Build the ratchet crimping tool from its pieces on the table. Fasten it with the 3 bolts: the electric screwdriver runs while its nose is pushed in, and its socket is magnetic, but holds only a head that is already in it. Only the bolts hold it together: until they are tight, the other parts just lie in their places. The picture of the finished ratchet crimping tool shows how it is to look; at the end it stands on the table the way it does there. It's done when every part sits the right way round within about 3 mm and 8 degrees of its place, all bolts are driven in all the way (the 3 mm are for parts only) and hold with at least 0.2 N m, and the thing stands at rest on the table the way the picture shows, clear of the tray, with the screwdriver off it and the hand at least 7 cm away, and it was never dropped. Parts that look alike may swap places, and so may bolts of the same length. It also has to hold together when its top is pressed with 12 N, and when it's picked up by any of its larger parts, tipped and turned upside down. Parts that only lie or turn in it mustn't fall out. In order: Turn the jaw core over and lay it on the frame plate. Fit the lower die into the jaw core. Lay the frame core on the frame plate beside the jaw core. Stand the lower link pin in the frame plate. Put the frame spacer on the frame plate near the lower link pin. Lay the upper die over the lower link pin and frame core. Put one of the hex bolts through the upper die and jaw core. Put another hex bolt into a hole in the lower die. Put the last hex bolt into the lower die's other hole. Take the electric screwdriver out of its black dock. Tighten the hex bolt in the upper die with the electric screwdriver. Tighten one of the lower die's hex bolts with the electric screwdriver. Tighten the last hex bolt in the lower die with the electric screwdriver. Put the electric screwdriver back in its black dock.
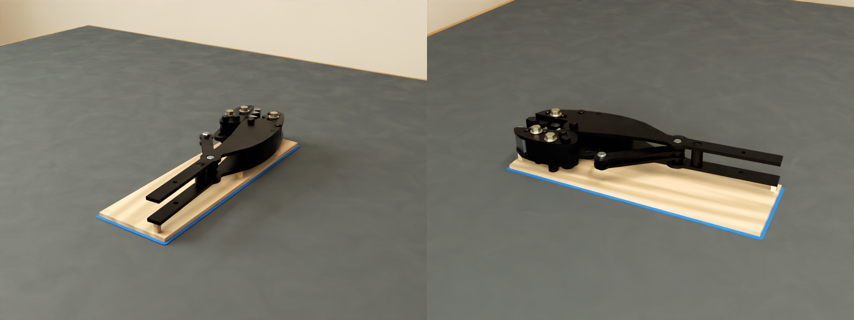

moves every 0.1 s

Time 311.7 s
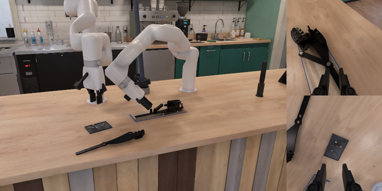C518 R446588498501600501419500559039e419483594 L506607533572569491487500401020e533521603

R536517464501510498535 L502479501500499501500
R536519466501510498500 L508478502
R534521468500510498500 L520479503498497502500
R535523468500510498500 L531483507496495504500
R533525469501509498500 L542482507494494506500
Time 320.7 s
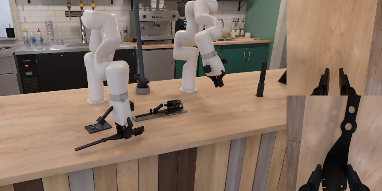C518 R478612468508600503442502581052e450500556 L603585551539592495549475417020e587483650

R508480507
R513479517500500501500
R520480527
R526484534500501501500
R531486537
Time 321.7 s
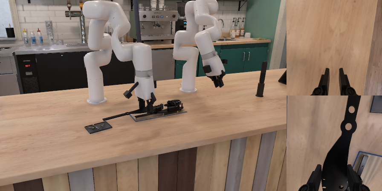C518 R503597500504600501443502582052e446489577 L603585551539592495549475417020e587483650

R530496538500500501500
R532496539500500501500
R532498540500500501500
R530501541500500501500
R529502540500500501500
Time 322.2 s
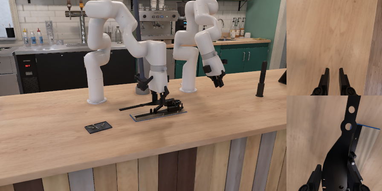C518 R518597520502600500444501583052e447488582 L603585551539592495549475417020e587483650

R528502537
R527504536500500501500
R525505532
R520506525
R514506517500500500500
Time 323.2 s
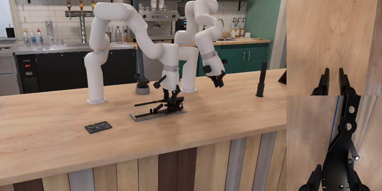C518 R535602543499600499444500583052e454490586 L603585551539592495549475417020e587483650

hold
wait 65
R500498500500500499500
R500500500
R500502500
R500503501
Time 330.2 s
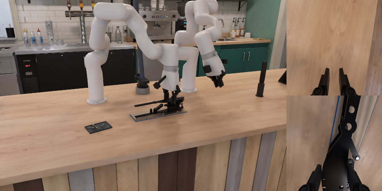C518 R535603543500600499444501583052e454490586 L603585551539592495549475417020e587483650

R501503501
R501503500
R501502500
R501500500
hold
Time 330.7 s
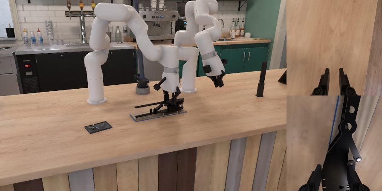C518 R535605543500600499444501583052e455490586 L603585551539592495549475417020e587483650

R500499501
R499499501
R498499500
R499499498
hold
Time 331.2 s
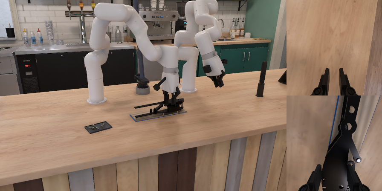C518 R535605543500600499444501583052e455490586 L603585551539592495549475417020e587483650

R501499499
hold
R501499501
R500500502
hold
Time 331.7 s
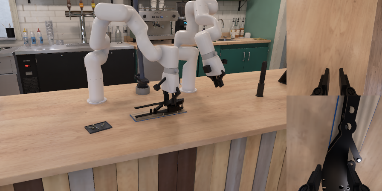C518 R535605543500600499445501583052e455490586 L603585551539592495549475417020e587483650

R499499500
R499500499
hold
R500500499
hold
hold
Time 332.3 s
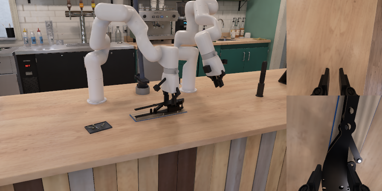C518 R535606543500600499444501583052e455490585 L603585551539592495549475417020e587483650

R501499500
hold
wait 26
R500498499
R500499499
R499501499
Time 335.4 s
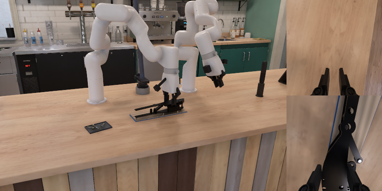C518 R535606543500600499444501583052e456491585 L603585551539592495549475417020e587483650

R499502500
R500502501
R500502501
R500502501
R500503501
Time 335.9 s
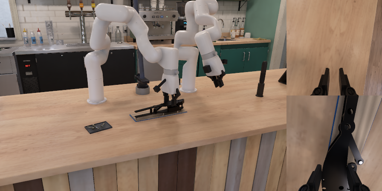C518 R535607543500600499445501583052e456491585 L603585551539592495549475417020e587483650

R500503500
R500502500
R500502500
R500503500
R500504500
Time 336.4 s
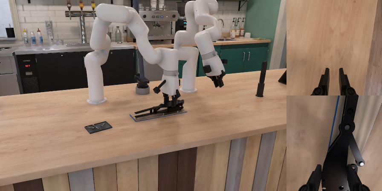C518 R535609543500600499444501583052e457491585 L603585551539592495549475417020e587483650

hold
R500499500500500500500
hold
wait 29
R500500501500500500514
R500500501500500500507
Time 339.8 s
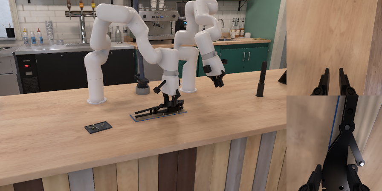C518 R535609543500600499444501583052e457491585 L603585551539592495549475417020e587483650

hold
hold
hold
hold
hold
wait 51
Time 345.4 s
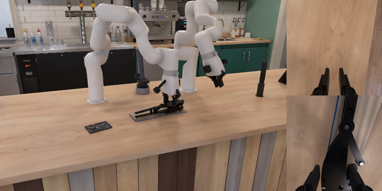C518 R535609543500600499444501583060e457491585 L603585551539592495549475417020e587483650

R500497500
R500493500
R501488500
R502487500500501500460
R509490504500503500460
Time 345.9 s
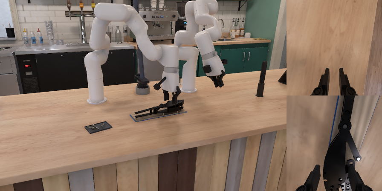C518 R536604543501600499445501584055e455490586 L603585551539592495549475417020e587483650

R517495508500505500460
R522498512500507501460
R524497510500508501465
R524497511500508500500
R524498513500508500500
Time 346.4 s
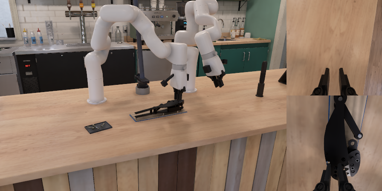C518 R548602549500600499457500590010e460493586 L603585551539592495549475417020e587483650

R519501512500506500500
R512504506500504500500
R505506502500502500500
R501505501
R501503501
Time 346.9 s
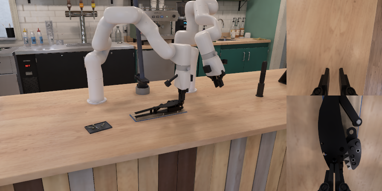C518 R553604552499600499462500593003e465495587 L603585551539592495549475417020e587483650

hold
hold
hold
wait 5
R500503500
R501507500
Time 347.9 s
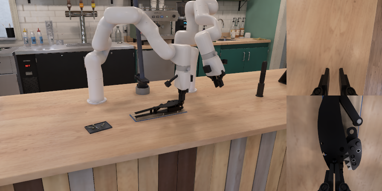C518 R553605552500600499462501593003e465496587 L603585551539592495549475417020e587483650

R499509501
R498508502
R497505500
R499502498500500500497
R501503498500501500503
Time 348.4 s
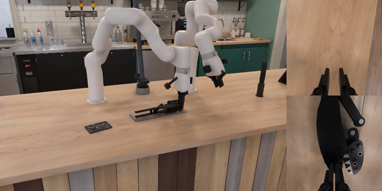C518 R552607552499600499462500592003e466496586 L603585551539592495549475417020e587483650

R502504499
R502505500
R501505501
R499507502
R498507503500499500500
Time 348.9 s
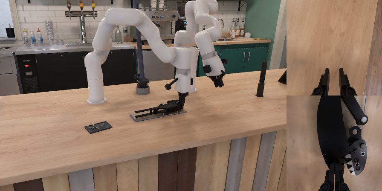C518 R553609552500600499463501593002e467497586 L603585551539592495549475417020e587483650

R497508502
R497508501
R498506500
R499508500
R499507500
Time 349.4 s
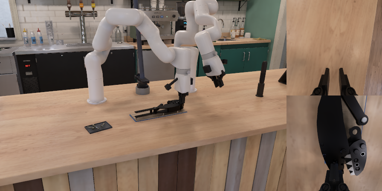C518 R553609552500600499462501593002e467497586 L603585551539592495549475417020e587483650

R498508501
hold
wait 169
R498506502500500500507
R497504502
R495498500501501501500
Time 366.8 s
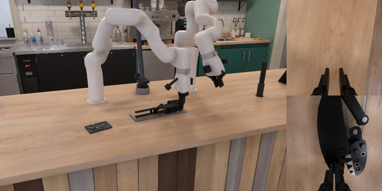C518 R553609552500600499462501593003e467497586 L603585551539592495549475417020e587483650

R493492498
R488487490502503502513
R478487483503507504500
R467492476505510507500
R462494473506511509500
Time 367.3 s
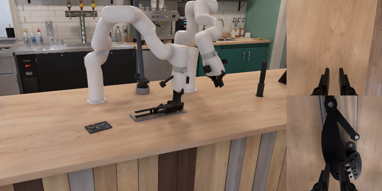C518 R543604546493600504471494596020e462494585 L603585551539592495549475417020e587483650

R458494470506512510500
R457495472505512510500
R458497475505511510500
R457497474505511510500
R455497473504511511500
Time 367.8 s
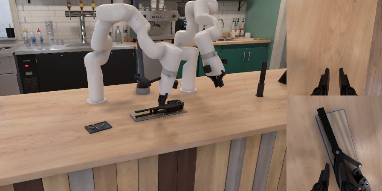C518 R523602532479597515493483598020e459494579 L603585551539592495549475417020e587483650

R453497474504511512500
R453499476504511512500
R451499475503512512500
R452501478503511512500
R453502479502510512500
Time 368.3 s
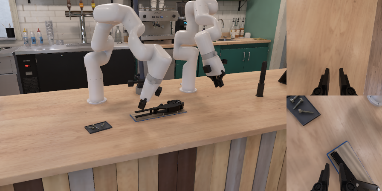C518 R495601516463588528521478595020e459496573 L603585551539592495549475417020e587483650

R453504481502510513500
R454503481502510513500
R453504482501510513500
R453506482501510514500
R456507483501509514500
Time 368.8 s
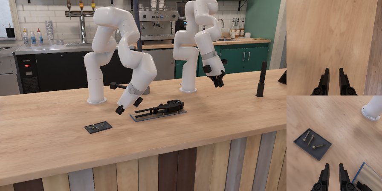C518 R471603507451578538541483589020e462501565 L603585551539592495549475417020e587483650

R454507484501508514500
R455506485500508513500
R459508487500507513500
R465509489499505511500
R471507491499504509500
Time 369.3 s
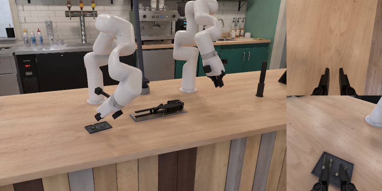C518 R448607498439564547557495582020e465511555 L603585551539592495549475417020e587483650

R479504492499503507500
R486504496500503505500
R494503498
R497501499500500501500
R499500500
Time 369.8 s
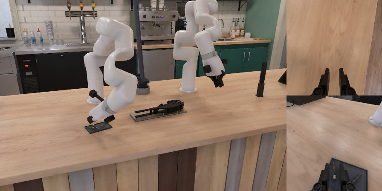C518 R439609495436559550562501579020e466514552 L603585551539592495549475417020e587483650

hold
hold
hold
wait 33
R500502500
R500506501
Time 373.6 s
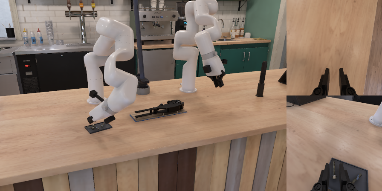C518 R439610496436558549561501579020e466514552 L603585551539592495549475417020e587483650

R500511501500499500500
R499516501
R499517501
R499514502
R501509500
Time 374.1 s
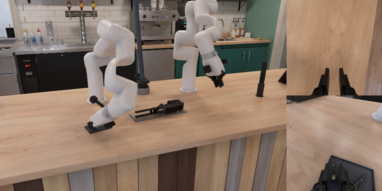C518 R439616496435558549561501579021e467517551 L603585551539592495549475417020e587483650

R501508500
R501509500499499499479
hold
hold
hold
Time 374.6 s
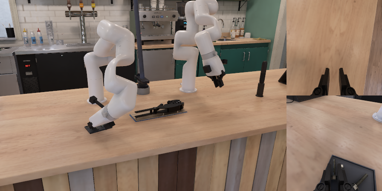C518 R438616496435558549560500580012e467518550 L603585551539592495549475417020e587483650

hold
hold
hold
hold
hold
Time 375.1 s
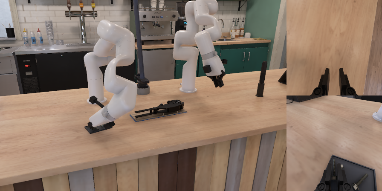C518 R438616496435558549561501580011e467518550 L603585551539592495549475417020e587483650

hold
hold
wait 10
R502508502499499499514
R502509502499499499506
hold
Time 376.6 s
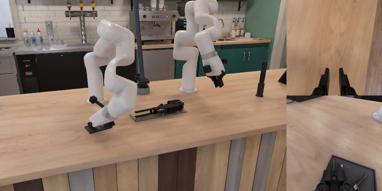C518 R438616496435558548560501580013e468517551 L603585551539592495549475417020e587483650

hold
R503509503500500500500
hold
R503509503499500499483
hold
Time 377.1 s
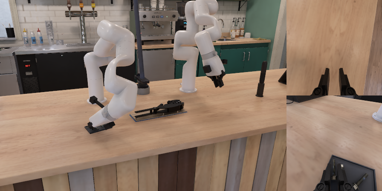C518 R438616496435558549561501579012e468518550 L603585551539592495549475417020e587483650

hold
hold
hold
hold
hold
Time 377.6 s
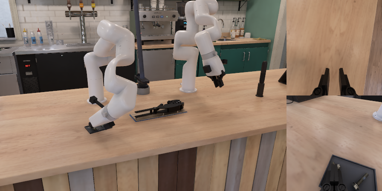C518 R438616496435558549561501579000e468518550 L603585551539592495549475417020e587483650

R502509503500499499500
hold
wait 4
R502508503500499499514
hold
hold
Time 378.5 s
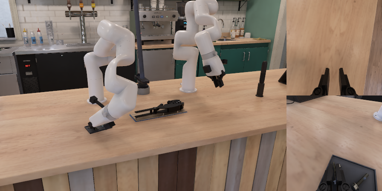C518 R438616495434558548560502580011e468518551 L603585551539592495549475417020e587483650

hold
R503508503500500499500
hold
R502508502
hold
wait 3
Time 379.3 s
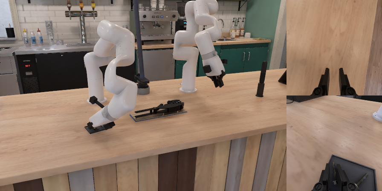C518 R439616496435558549561501580018e468518550 L603585551539592495549475417020e587483650

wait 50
R502506502
R502504502
R501498502
R501491502
R500485500499500499500
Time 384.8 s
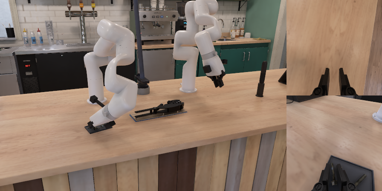C518 R439616497435558549560501580019e467516551 L603585551539592495549475417020e587483650

R499482500498500498492
R497486502497499495500
R498491501495498492500
R496494501493498489500
R496497502492498486500
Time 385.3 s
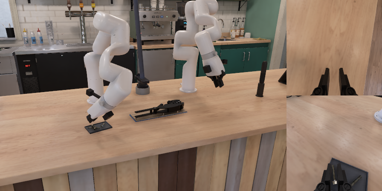C518 R438609497440567544559500581012e461506558 L603585551539592495549475417020e587483650

R495498502491498485500
R495500503491497485500
R496501503491497486500
R495501503490497486500
R495502503490497485500
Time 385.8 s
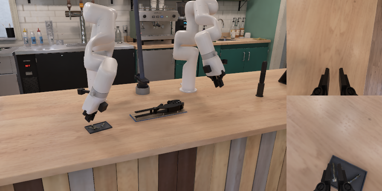C518 R435609498461588527554498584012e447492568 L603585551539592495549475417020e587483650

R496502503490497485500
R496502503490497487500
R497502503490497488500
R496502502492498490500
R497501501495498493500
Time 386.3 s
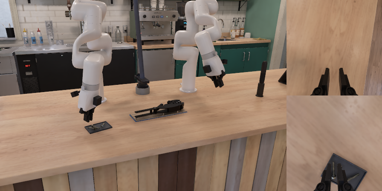C518 R433610500483598509549500587012e433486577 L603585551539592495549475417020e587483650

R499501501
R499500500499500499500
hold
R500500500
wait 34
R500502499
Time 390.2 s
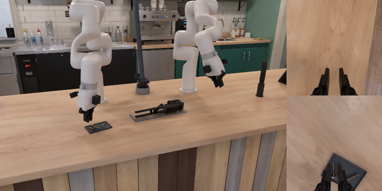C518 R432610500486599507548501588012e432485578 L603585551539592495549475417020e587483650

R501506499
R501511499500501500500
R500515499
R499516499
R500514500
